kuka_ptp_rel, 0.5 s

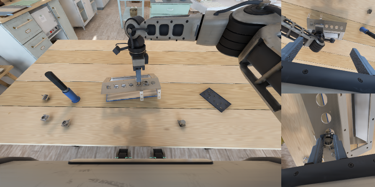R joints 93 6 -101 72 -76 87 147, 451 11 155, -16 -3 -99, 98 12 -16, 24. L joints 136 12 -92 63 -51 115 -121, 400 52 528, 0 0 -100, 0 100 0, 110. Torso joints 397. Base. Head 0 55. Camera 112 0 499, 57 0 -82, 0 -100 0

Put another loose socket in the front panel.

R: PTP_REL {A1 -1.01, A2 -0.24, A3 -0.57, A4 -0.52, A5 -0.66, A6 -0.89, A7 -0.32}
R: GRIP(0.0)
